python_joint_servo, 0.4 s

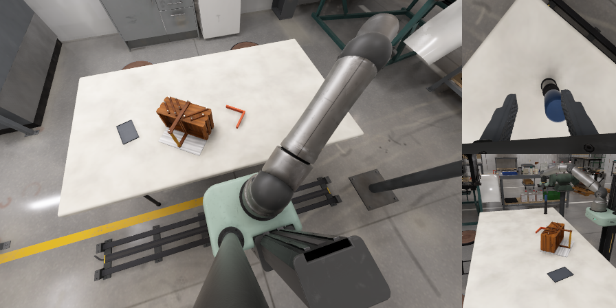R joints 52 54 0 55 -16 70 -92, 416 -578 266, -19 -18 -97, -70 71 0, 50. Torso joints 576. Base. Camera -11 134 803, 39 -11 -91, -28 -96 0
arm.servo_j([0.910, 0.934, -0.003, 0.963, -0.272, 1.226, -1.598])
arm.gripper.move(0.050)
torso.move(0.576)
base.move(0.000, 0.000, 0.000)

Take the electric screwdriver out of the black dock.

arm.servo_j([0.893, 0.911, -0.009, 1.094, -0.280, 1.127, -1.556])
